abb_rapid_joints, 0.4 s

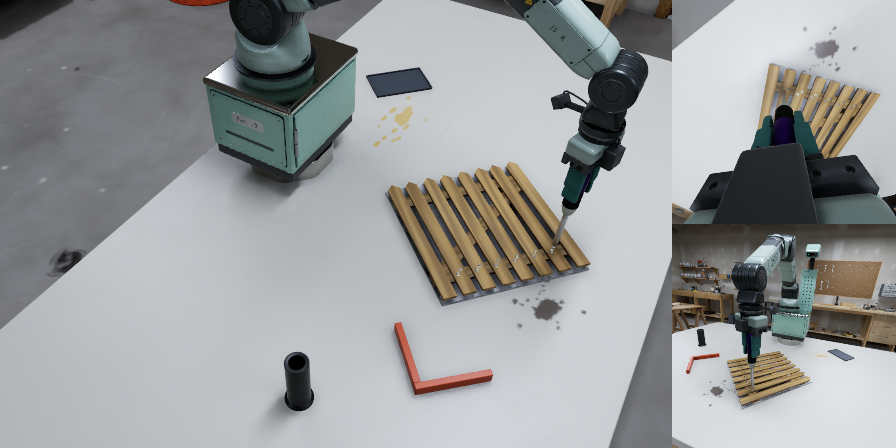R joints -6 56 -5 68 5 57 18, 609 11 182, -1 1 -100, -29 -96 -1, 29. Camera 681 -920 958, -36 59 -72, 85 52 0
MoveAbsJ [-6.2,55.7,-4.8,68.3,5.4,56.8,17.6], vmax, fine, tool0;
g_MoveTo 29.2;

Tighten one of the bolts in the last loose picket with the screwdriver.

MoveAbsJ [-6.1,56.4,-4.7,68.4,5.4,56.1,17.6], vmax, fine, tool0;
g_MoveTo 0.0;
